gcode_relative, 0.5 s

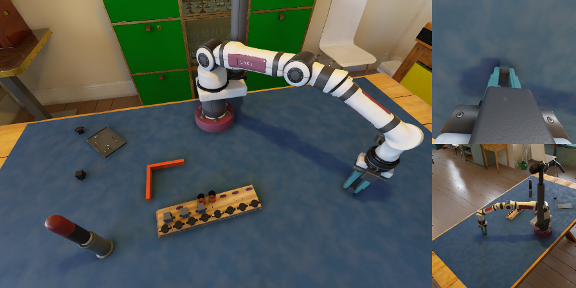R 426 376 15, 0 0 -100, -70 -71 0, 20. Camera 654 -95 614, -63 9 -77, 18 98 -3

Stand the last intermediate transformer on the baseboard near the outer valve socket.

G91 G1 X-9.5 Y-57.4 Z33.1 A0.0 B0.0 C-6.1 S0.0
